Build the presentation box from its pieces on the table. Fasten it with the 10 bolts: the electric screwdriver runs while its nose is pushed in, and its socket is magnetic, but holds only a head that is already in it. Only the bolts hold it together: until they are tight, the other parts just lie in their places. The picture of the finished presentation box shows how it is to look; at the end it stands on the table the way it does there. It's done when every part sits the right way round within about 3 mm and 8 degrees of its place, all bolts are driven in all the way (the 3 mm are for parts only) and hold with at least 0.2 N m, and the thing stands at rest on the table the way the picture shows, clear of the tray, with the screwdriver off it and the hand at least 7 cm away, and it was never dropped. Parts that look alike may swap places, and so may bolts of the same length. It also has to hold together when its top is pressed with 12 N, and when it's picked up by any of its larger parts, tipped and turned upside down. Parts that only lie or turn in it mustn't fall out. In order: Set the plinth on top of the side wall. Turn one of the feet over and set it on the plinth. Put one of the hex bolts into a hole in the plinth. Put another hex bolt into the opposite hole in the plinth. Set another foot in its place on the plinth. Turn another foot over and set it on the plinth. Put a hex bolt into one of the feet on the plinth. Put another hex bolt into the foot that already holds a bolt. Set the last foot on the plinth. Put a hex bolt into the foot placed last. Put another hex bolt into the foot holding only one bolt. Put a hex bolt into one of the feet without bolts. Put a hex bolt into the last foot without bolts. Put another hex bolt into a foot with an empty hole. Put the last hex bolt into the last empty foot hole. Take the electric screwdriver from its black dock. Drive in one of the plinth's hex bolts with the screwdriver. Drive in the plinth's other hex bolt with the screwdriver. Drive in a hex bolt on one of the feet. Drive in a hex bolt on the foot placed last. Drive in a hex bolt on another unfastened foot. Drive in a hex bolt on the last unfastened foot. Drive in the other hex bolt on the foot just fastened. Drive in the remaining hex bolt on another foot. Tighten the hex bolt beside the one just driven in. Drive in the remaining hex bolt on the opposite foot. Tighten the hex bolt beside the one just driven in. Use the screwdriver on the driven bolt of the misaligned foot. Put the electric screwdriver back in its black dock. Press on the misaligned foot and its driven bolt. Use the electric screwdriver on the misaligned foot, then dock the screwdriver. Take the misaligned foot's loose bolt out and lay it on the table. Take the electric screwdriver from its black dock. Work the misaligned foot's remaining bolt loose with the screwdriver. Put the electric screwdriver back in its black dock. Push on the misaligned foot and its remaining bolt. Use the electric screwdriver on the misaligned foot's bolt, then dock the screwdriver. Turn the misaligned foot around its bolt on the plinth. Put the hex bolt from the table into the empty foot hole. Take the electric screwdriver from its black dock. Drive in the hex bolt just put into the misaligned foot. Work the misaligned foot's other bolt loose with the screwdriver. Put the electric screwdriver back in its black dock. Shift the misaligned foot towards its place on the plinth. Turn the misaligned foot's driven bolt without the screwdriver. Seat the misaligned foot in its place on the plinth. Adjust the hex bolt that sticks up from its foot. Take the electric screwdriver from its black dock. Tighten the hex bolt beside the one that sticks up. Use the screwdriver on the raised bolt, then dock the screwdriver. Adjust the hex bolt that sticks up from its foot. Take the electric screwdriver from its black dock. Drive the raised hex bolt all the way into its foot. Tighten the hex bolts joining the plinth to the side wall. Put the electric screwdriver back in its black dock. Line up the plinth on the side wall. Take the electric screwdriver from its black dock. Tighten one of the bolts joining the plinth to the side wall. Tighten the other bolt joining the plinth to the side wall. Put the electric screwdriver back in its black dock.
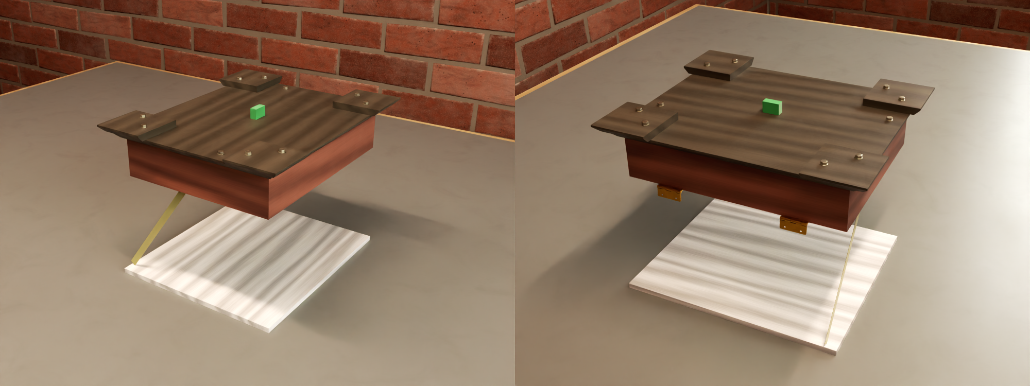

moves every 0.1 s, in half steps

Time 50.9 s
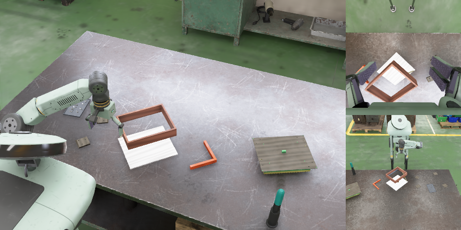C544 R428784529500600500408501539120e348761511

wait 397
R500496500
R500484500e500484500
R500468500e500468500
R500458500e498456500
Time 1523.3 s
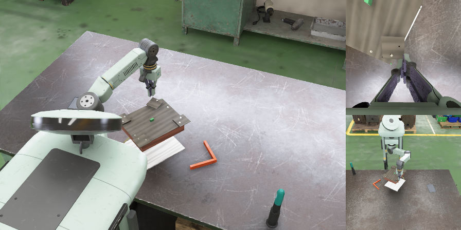C544 R470801608502600498412503548000e411766544

R500518500
R500516500
R500512500
R500508500
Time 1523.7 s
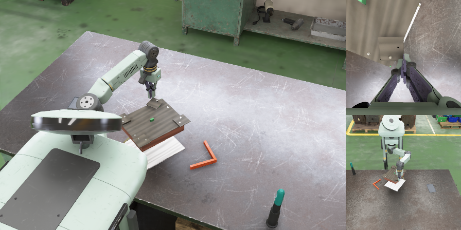C544 R470804608502600498413503550000e411768544

hold
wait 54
R500502500
R500504500
R498504500
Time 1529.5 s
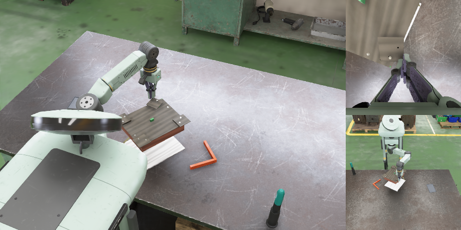C544 R470804608502600498413503550000e410768544

R498504500
R500504500
hold
hold
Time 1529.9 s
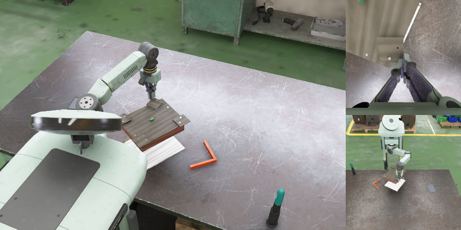C544 R469805608502600498413503550000e410768544

hold
hold
hold
hold
hold
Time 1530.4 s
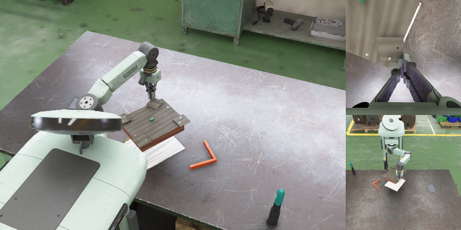C544 R470805608502600498413503550000e410768544

hold
hold
R500502500
R500504500
R500506500
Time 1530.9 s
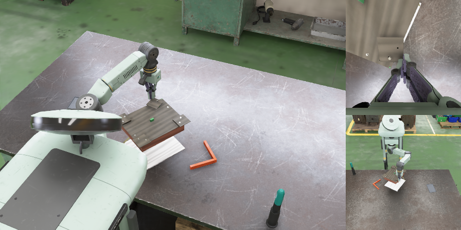C544 R470805608502600498413503550000e410768544

R500508500
hold
hold
hold
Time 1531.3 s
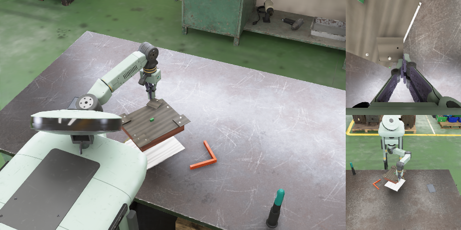C544 R469805608502600498413503550000e410768544

hold
hold
hold
hold
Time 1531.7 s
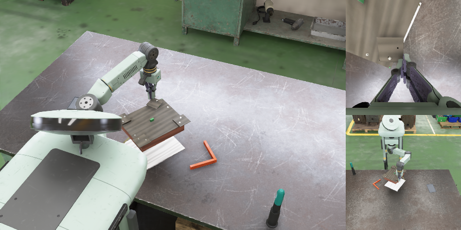C544 R470805608502600498413503550000e410768544

hold
hold
hold
hold
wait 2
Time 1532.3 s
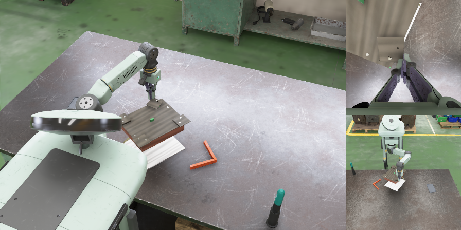C544 R470805608503600498413503550000e410768544

hold
hold
R500508502
R500510502
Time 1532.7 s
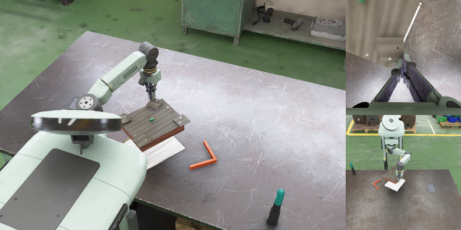C544 R470805608502600498413503550000e410768544

R500512502
hold
hold
hold
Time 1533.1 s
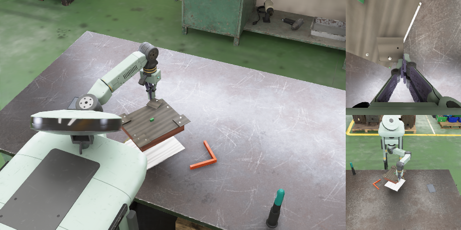C544 R470805608503600498413503550000e410768544

hold
hold
hold
hold
hold
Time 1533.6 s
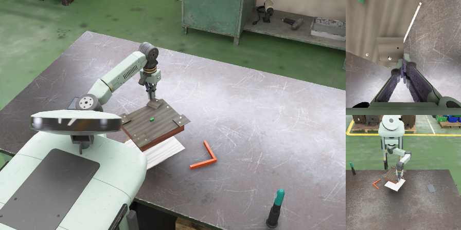C544 R470805608503600498413503550000e410769544

hold
hold
hold
hold
hold
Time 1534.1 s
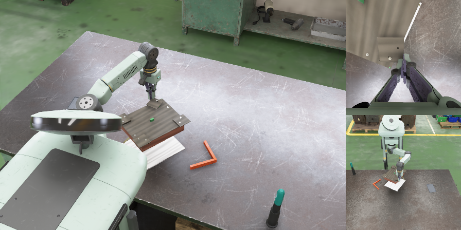C544 R470805608503600498413503550000e410769544

hold
hold
hold
hold
hold
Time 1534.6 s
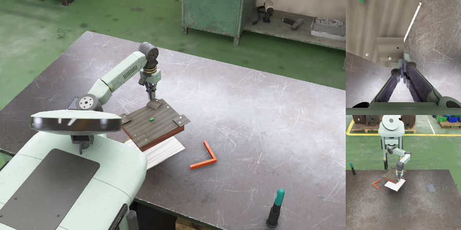C544 R470805608503600498413503550000e410769544

R500514502
hold
R500516502
R500518502
